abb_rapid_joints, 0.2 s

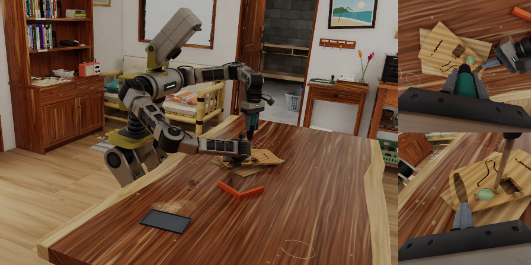R joints 62 24 -73 65 -59 79 -91, 444 -15 46, -41 70 -58, 86 51 0, 0. L joints 102 20 -96 81 -79 90 35, 492 67 192, 1 0 -100, -43 -91 0, 32. Torso joints 345. Base. Camera 888 -1469 669, -37 88 -31, 91 41 6
T_ROB_R: MoveAbsJ [61.6,24.2,-73.5,65.1,-59.2,78.9,-91.3], vmax, fine, tool0;
T_ROB_R: g_MoveTo 0.0;
T_ROB_L: MoveAbsJ [102.2,20.4,-96.3,80.9,-78.7,89.7,34.8], vmax, fine, tool0;
T_ROB_L: g_MoveTo 32.0;
Set_torso [345.0];
Set_base [0.0,0.0,0.0];

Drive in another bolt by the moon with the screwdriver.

T_ROB_R: MoveAbsJ [61.6,24.1,-73.6,65.0,-59.3,78.8,-91.3], vmax, fine, tool0;
T_ROB_L: MoveAbsJ [101.6,20.3,-96.5,80.4,-78.7,89.5,34.3], vmax, fine, tool0;
T_ROB_L: g_MoveTo 0.0;
Set_base [-0.1,0.0,0.0];
